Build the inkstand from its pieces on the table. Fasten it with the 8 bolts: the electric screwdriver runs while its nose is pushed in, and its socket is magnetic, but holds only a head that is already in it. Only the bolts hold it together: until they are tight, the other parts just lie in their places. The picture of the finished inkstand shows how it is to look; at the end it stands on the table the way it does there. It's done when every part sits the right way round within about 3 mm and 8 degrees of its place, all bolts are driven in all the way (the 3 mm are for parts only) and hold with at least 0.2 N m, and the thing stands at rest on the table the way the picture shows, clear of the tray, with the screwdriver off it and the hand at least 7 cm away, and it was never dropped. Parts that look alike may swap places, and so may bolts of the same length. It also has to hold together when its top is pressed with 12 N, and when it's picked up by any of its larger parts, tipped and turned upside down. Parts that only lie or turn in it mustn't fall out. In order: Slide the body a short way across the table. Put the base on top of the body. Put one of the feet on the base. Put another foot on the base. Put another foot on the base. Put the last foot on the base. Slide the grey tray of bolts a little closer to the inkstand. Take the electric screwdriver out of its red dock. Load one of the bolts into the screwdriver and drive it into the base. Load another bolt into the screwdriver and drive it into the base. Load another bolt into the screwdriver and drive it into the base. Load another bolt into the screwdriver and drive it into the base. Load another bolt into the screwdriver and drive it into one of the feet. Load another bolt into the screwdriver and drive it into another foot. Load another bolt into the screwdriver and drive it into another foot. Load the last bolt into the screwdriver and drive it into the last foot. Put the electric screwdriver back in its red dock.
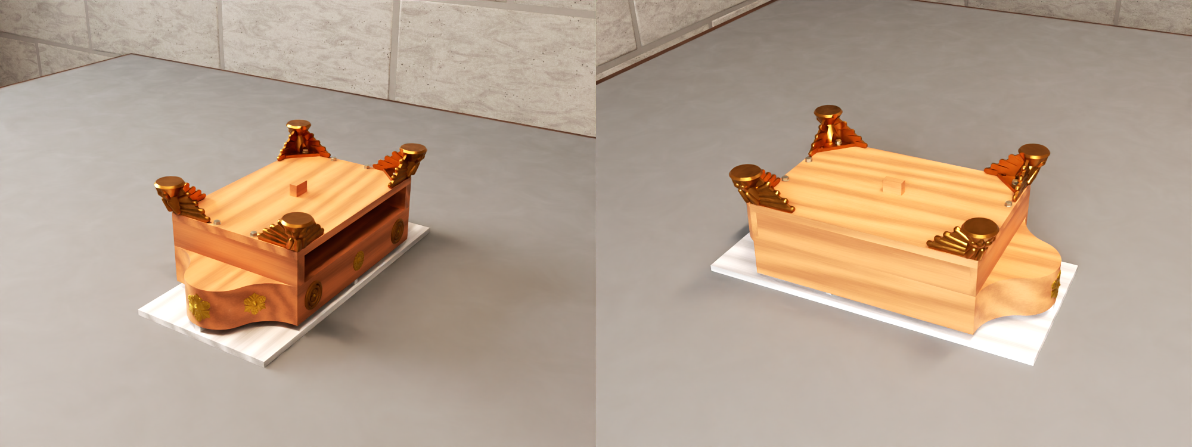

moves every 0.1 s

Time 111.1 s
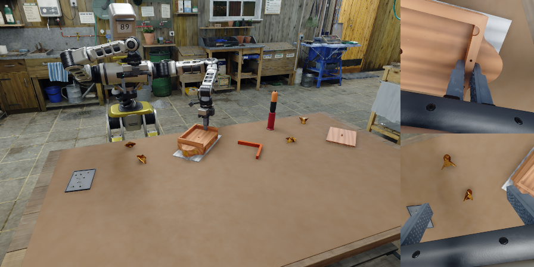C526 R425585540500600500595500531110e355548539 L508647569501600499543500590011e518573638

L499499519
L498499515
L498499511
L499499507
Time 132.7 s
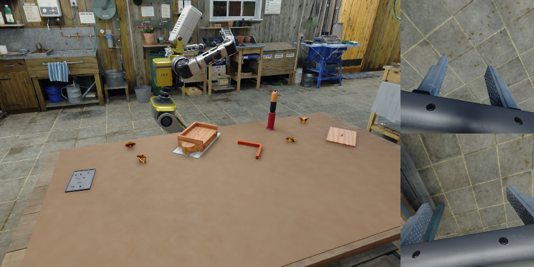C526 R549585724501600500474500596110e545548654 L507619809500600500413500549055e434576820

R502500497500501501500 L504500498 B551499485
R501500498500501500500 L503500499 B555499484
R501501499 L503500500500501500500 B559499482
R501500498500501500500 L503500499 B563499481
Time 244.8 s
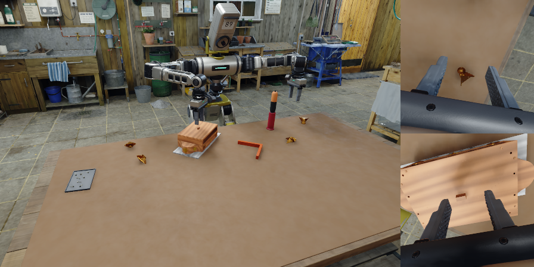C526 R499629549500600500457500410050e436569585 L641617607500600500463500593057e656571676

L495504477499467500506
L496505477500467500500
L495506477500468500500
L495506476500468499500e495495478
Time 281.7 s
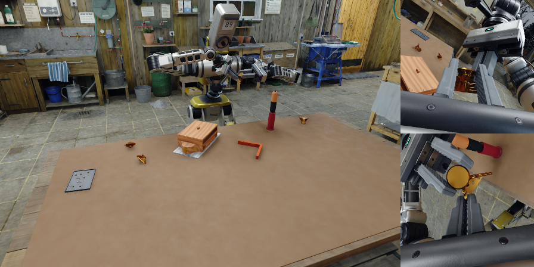C526 R553582599574563522461568438004e442559584 L556575591404499472474462589027e652595660

L500500500500500500514
hold
L500500500500500500487
hold
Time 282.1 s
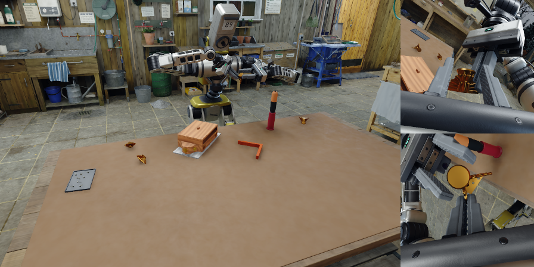C526 R553582599574563523461568438004e442560584 L556575591404499472474462589028e652595660

hold
hold
L500500501500500500505
L500501500
L501501500
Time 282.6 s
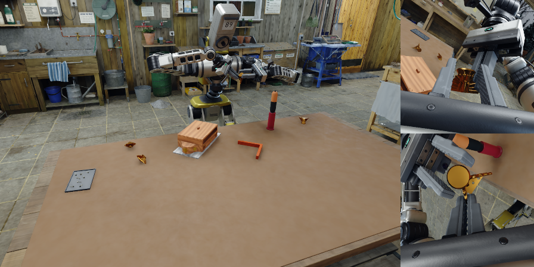C526 R553582599574563523461568438004e442560584 L556575591404499472474462589033e652595660

hold
L502500501500500500503
L506501502
R499501499499500500500 L513501504
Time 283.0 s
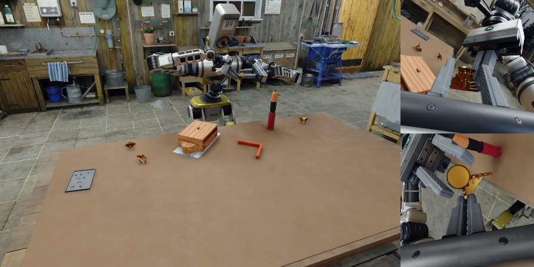C526 R553582599574563523461568438004e442560584 L557575591404499472474462589036e652595662

R496504497498500501500 L520501505501500499500
R491510493496499503500 L526501507501501497503
R485518488492498505500 L533504509501501494500
R479526484489498508500 L538507510501500491500
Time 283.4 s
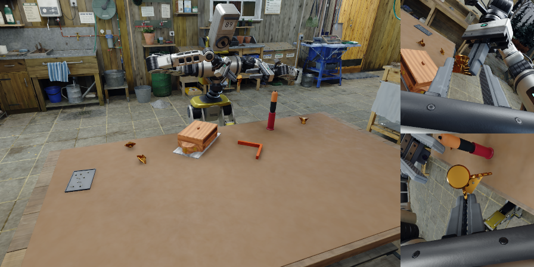C526 R551585597572566520459564435004e439561585 L566576594404502472474462589039e655592671

R473533480486498510500 L541509512502500487500
R469537477485497512500 L543510513503501483505
R468537476485496513500 L545515513504501480500
R468537476485495514500 L547520514504501479503
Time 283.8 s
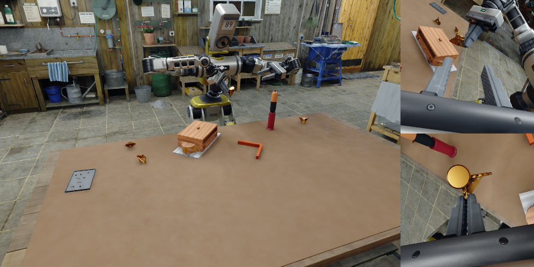C526 R537601587558581506454539421004e434564588 L587581600408527473465466587044e656585681

R467538476485495514500 L548524514504501479500
R468538477486495514500e490504506 L548527513504501479500
R470537479488495513500 L547528513504501480500e499491511
R475534481489496512500 L547529513504501480504
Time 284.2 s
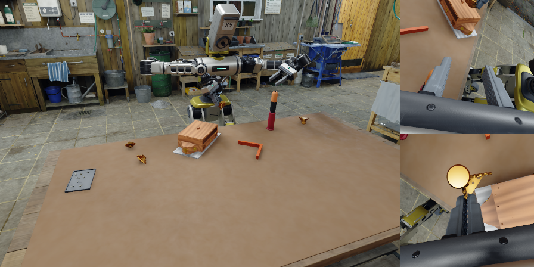C526 R524618577540591493455513412003e430566590 L607592605420555476457473586047e656581688

R481532485492497509500 L546529513504502480500
R487531490494498506500 L546530512505502480503
R493527494497499503500 L545529512505502480500
R497522498 L545529513504502480500
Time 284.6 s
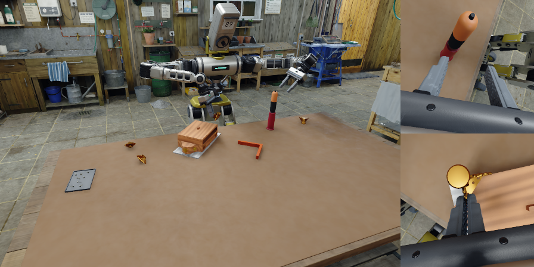C526 R517631572531594485457500410003e429570590 L627604611438577482452481586054e656579690

R499515499 L545531513504502481500
R500509500 L544532513504502482504
R500504500 L544533512504502482500
L545533512505501482500
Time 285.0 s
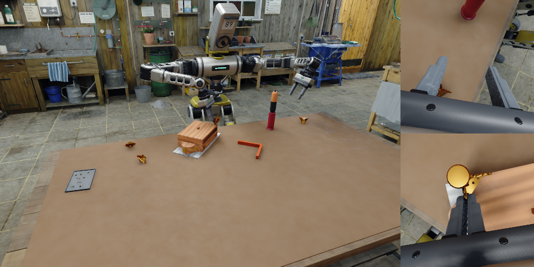C526 R517636572531594485457500410003e429572589 L646618616460591489451489586058e655579692

L544532512505501482500
L541533512504502483504
L539534510504502484500
L536533508504502485500
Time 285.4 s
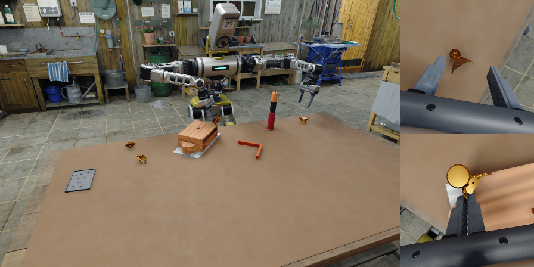C526 R517636572531594486457500410003e429572589 L665632621484599496451496587062e655579693

L530529506503501487500
L524523504502501490500
L516516504501501493500
L510509504501500496504
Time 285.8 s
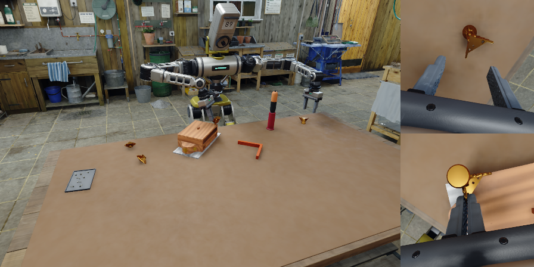C526 R517636572531594486457500410003e429572589 L675642623499600500452500588062e655580692

hold
L501501501
hold
hold
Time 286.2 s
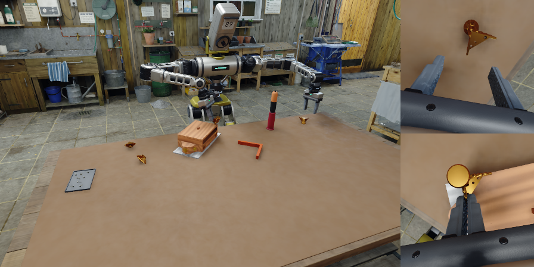C526 R517636572531594486457500410003e429572589 L676643624500600500452500588066e655580693

hold
hold
L500500500500500500503
hold
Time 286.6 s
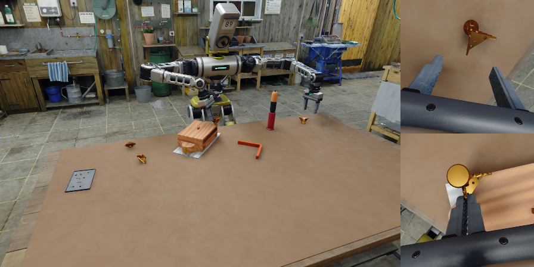C526 R517636572531594486457500410003e429572589 L676643624500600500452500588069e655580693

L500500500500500500494
hold
hold
hold
hold
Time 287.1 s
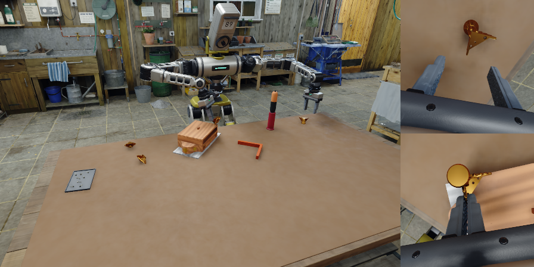C526 R517636572531594486457500410003e429572589 L676643624500600500452500588064e655580693

hold
hold
hold
hold
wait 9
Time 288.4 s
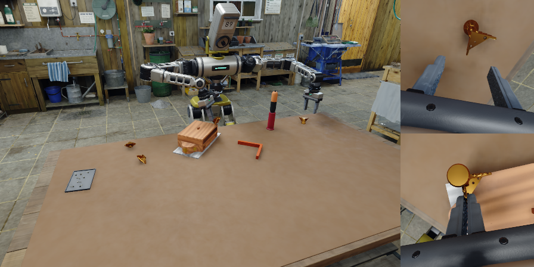C526 R517636572531594486457500410003e429572589 L676643624500600500452500588064e655580693

hold
hold
hold
hold
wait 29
